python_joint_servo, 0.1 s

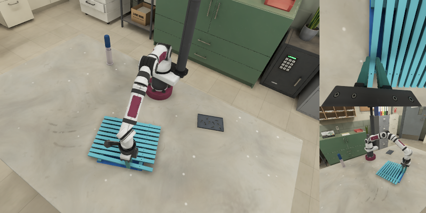R joints -17 63 61 -17 66 -112, 504 163 27, -1 2 -100, -94 -34 0, 17. Camera 809 436 902, -59 -30 -75, -54 84 9
arm.servo_j([-0.304, 1.097, 1.061, -0.293, 1.156, -1.947])
arm.gripper.move(0.017)

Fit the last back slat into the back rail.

arm.servo_j([-0.299, 1.096, 1.068, -0.278, 1.152, -1.956])
arm.gripper.move(0.000)
